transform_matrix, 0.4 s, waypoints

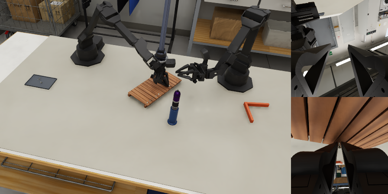R 245 84 35, -1 60 -80, -100 1 2, 6. L 333 134 196, 34 -94 1, 91 33 26, 36. Camera 1261 138 887, -72 -12 -69, -21 98 4
right matrix: -0.016 -1.000 -0.013 0.245 -0.803 0.006 0.597 0.084 -0.596 0.020 -0.802 0.035; gripper: 0.006
left matrix: 0.244 0.908 0.340 0.333 0.083 0.330 -0.940 0.134 -0.966 0.257 0.005 0.196; gripper: 0.036

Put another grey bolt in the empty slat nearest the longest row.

right matrix: -0.012 -1.000 -0.014 0.243 -0.805 0.001 0.593 0.084 -0.593 0.018 -0.805 0.036; gripper: 0.021
left matrix: 0.245 0.908 0.339 0.333 0.082 0.329 -0.941 0.134 -0.966 0.258 0.007 0.196
